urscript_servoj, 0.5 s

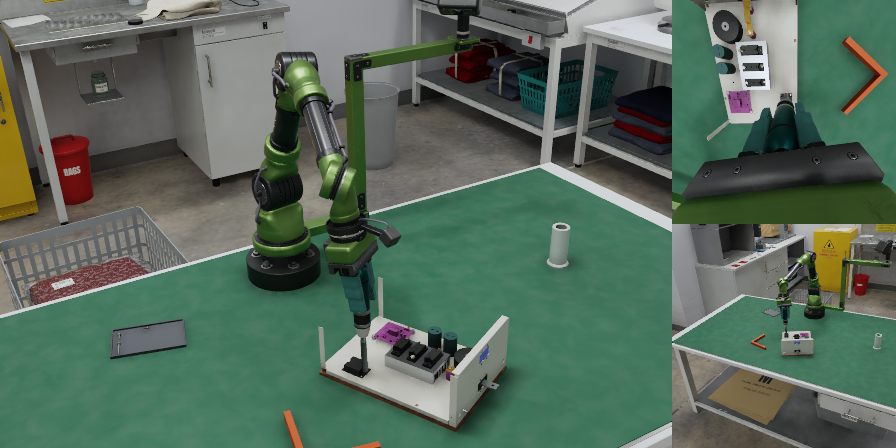R joints -9 18 -20 98 -3 69 108, 437 -34 180, 14 11 -98, 57 -82 -1, 32. Camera 1417 -569 905, -79 40 -46, 47 88 -4
servoj([-0.1505, 0.3215, -0.3560, 1.7105, -0.0527, 1.2109, 1.8815])
rq_move(169)

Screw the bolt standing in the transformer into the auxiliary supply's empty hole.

servoj([-0.1520, 0.3303, -0.3555, 1.7151, -0.0511, 1.2022, 1.8850])
rq_move(255)
